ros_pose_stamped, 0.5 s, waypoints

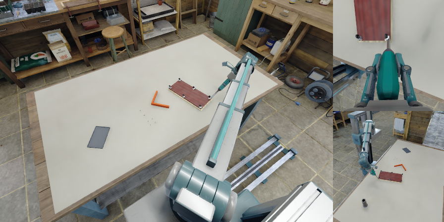R 481 -616 139, 23 31 -92, 29 -93 -24, 28. Base. Camera 18 129 902, 51 -33 -79, -54 -84 0
pose: {position: {x: 0.4812, y: -0.6163, z: 0.1394}, orientation: {x: -0.972, y: -0.127, z: -0.137, w: 0.140}}
gripper: {position: 0.0279}
base: {forward: 0.0000, left: 0.0000, turn_left: 0.000}

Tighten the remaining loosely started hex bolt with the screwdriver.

pose: {position: {x: 0.4787, y: -0.6202, z: 0.1422}, orientation: {x: -0.970, y: -0.127, z: -0.142, w: 0.149}}
gripper: {position: 0.0000}
